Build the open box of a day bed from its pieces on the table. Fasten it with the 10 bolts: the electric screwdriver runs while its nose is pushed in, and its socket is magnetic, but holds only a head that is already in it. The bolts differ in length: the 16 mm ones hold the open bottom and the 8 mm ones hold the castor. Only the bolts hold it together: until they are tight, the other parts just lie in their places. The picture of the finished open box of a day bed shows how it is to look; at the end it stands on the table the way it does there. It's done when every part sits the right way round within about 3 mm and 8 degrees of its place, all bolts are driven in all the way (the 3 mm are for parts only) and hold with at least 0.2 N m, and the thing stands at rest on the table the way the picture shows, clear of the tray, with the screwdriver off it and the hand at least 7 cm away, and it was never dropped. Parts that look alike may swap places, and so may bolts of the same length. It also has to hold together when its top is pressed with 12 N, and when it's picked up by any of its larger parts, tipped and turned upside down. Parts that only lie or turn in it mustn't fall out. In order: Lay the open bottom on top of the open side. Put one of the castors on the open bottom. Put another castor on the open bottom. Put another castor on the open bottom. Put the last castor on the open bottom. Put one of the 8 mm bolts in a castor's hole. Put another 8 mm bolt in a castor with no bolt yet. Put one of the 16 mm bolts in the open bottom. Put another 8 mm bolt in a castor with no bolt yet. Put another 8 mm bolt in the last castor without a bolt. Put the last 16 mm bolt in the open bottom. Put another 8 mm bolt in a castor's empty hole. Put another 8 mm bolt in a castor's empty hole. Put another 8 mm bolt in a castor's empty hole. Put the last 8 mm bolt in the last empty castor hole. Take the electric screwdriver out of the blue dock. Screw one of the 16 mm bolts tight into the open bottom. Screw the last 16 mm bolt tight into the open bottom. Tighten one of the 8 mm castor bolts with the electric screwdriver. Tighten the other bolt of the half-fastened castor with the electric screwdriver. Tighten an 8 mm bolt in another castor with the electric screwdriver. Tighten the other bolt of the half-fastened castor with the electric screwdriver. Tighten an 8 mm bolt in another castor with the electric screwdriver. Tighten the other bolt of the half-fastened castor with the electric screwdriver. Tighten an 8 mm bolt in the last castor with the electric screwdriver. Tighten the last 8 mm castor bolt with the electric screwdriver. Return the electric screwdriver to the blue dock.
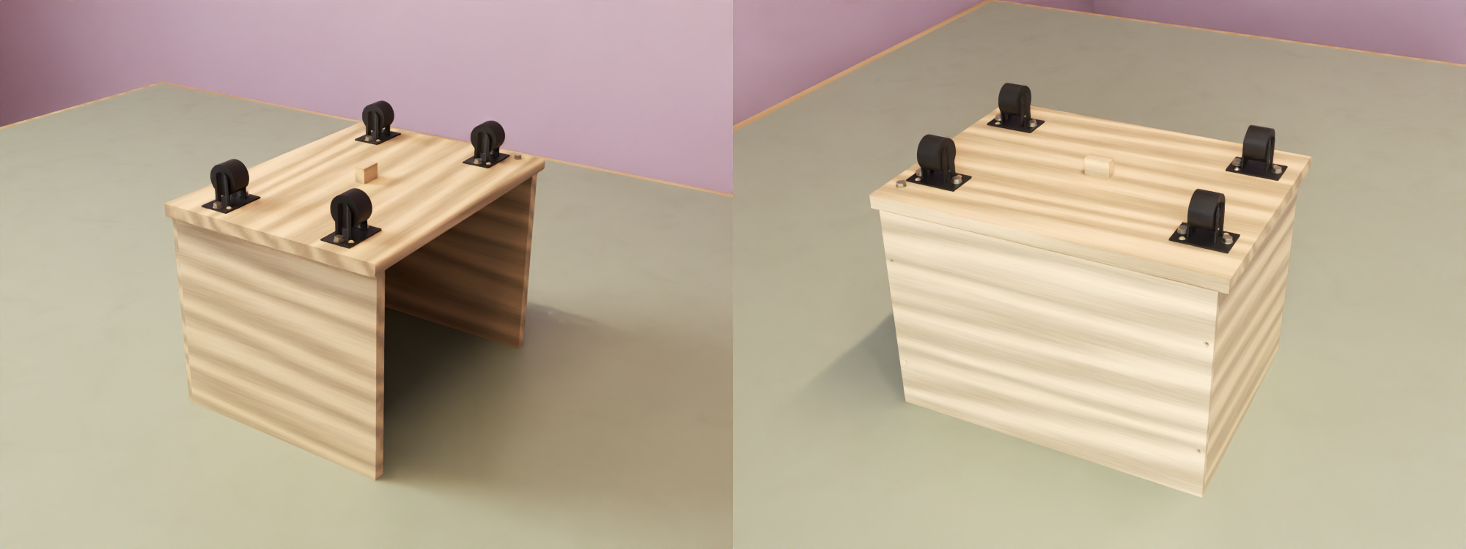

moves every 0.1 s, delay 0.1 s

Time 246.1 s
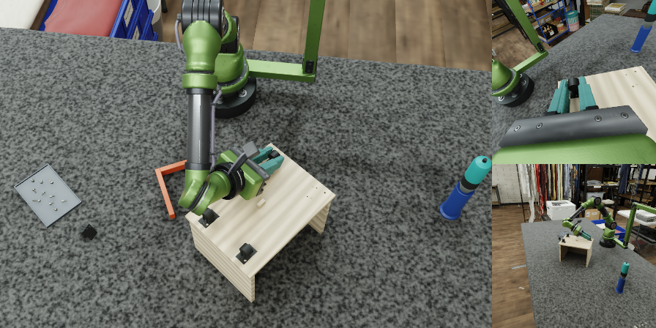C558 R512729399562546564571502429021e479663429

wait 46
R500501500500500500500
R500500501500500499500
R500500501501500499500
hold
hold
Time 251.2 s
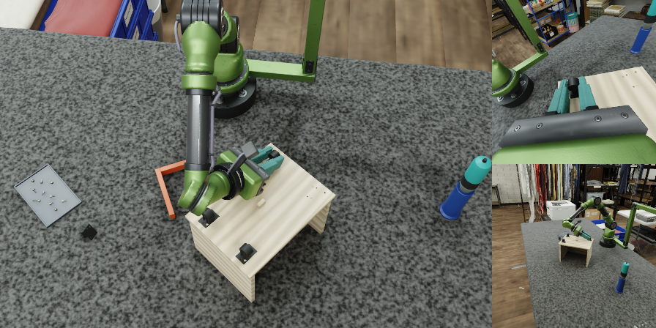C558 R512729400563544564571502429021e479663429

hold
R501501501
R501502501
R501503501
hold
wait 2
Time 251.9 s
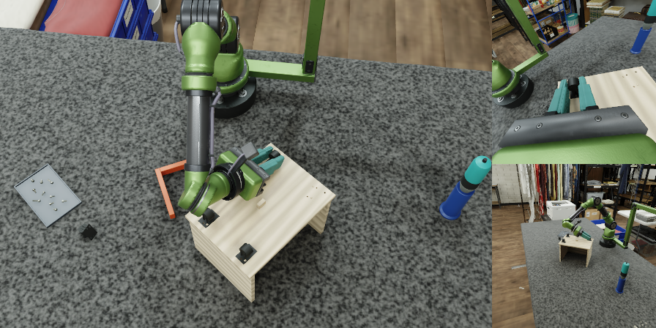C558 R512730400563544564571502429021e479664429

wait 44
R500501501501499499500
R500500501502499499500
R501500501502500499500
hold
hold
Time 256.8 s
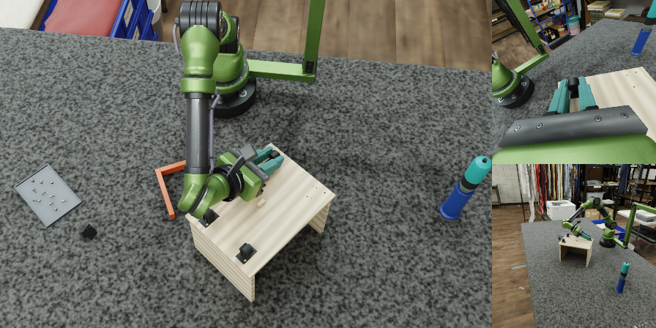C558 R512729400563542565571502429021e478664428

R501501502
R501503502
hold
R500503501
hold
hold
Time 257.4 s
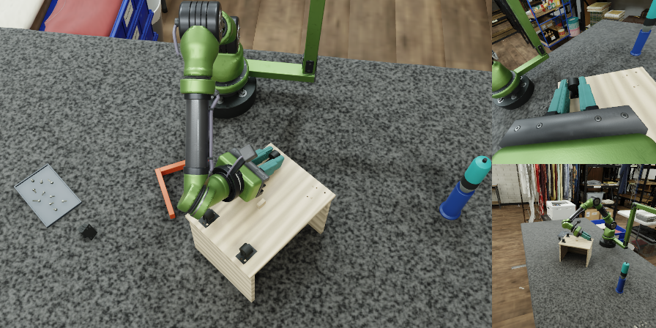C558 R512730400564541565571502429021e478664428

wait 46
R500502501
R500501501500500501515
R500501501500500501513
hold
hold
hold
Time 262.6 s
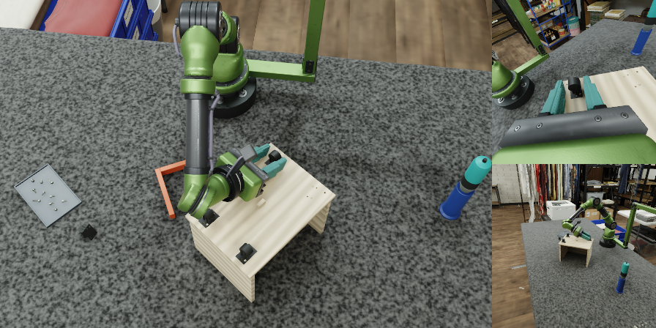C558 R512730400564541565571502429035e478664428

hold
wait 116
R500498500
R499496499
R497491496
R494486493500502500500
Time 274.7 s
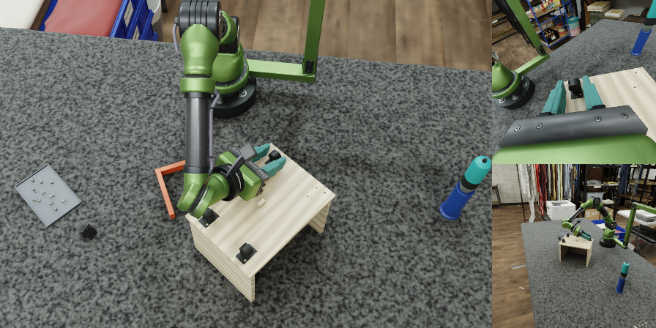C558 R512729400564542565571503429034e478664428

R487483488499505500500
R480483482499508500500
R472485476499512500500
R465487472499516500510
R458491471499518501500
